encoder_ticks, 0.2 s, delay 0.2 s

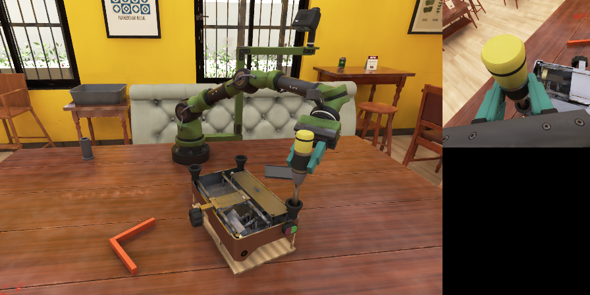R joints -49 56 -26 41 -63 92 -121, 573 244 255, 59 -59 -55, -71 -71 0, 37. Camera 1075 -6 535, -90 12 -42, 13 99 1
1489,2686,1752,2510,1332,3099,668,37

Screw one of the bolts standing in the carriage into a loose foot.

1492,2696,1754,2499,1335,3105,666,28
